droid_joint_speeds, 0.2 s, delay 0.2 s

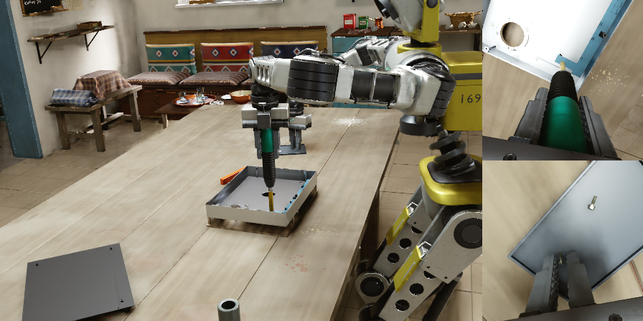R joints 68 78 -92 90 -95 67 -51, 389 -468 16, 0 1 -100, 90 -44 0, 11. L joints 108 39 -103 109 -77 84 -22, 408 134 207, 0 0 -100, -100 0 0, 31. Torso joints 377. Base. Camera 238 1359 647, 18 -92 -34, -98 -16 -7

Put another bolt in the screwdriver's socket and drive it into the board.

[0.00, 0.00, 0.00, 0.00, 0.00, 0.00, 0.00, 0.90, 0.03, 0.00, 0.03, -0.01, 0.04, 0.04, 0.00, 1.00, 0.000, 0.000, 0.000, 0.00]
